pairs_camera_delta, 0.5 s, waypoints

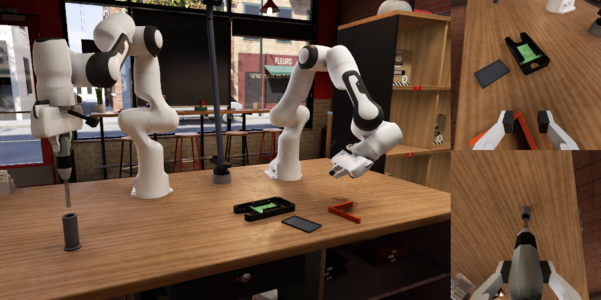R -455 -13 845, 1 98 19, 0 19 -98, 34. L 418 91 1160, -81 58 8, -4 -18 98, 30. Camera 451, 0 -98 -18

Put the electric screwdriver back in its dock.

R: position x=+0 y=+60 z=+11 rotation rx=-0.1 ry=+0.0 rz=+0.0 grip=-34 | L: position x=+0 y=+0 z=+0 rotation rx=+0.0 ry=+0.0 rz=+0.0
